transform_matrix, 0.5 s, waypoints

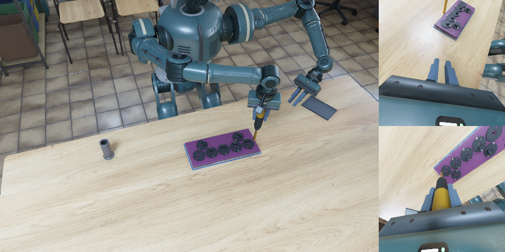R 472 134 224, -3 6 -100, -48 -88 -4, 30. L 361 380 124, 26 -71 -66, -94 -34 0, 15. Base. Camera 1074 -352 1031, -61 20 -77, 31 95 1
right matrix: 0.877 -0.480 -0.031 0.472 -0.477 -0.876 0.065 0.134 -0.058 -0.042 -0.997 0.224; gripper: 0.030
left matrix: 0.223 -0.940 0.257 0.361 -0.619 -0.340 -0.707 0.380 0.753 -0.001 -0.658 0.124; gripper: 0.015
base: 0.000 0.000 0.000

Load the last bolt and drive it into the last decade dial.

right matrix: 0.908 -0.420 -0.002 0.477 -0.420 -0.908 0.010 0.130 -0.006 -0.009 -1.000 0.206; gripper: 0.000
left matrix: 0.223 -0.941 0.255 0.359 -0.618 -0.339 -0.709 0.386 0.754 0.001 -0.657 0.125
